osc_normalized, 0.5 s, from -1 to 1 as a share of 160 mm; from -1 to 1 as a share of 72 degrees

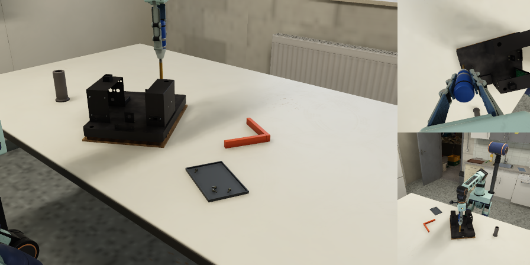R 665 33 218, 0 0 -100, -84 -54 0, 36. Base. Camera -203 -953 514, 66 62 -42, 69 -73 0

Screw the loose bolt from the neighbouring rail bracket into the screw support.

[-0.037, 0.052, -0.144, 0.000, 0.000, 0.000, 0.98, 0.000, 0.000, 0.000]
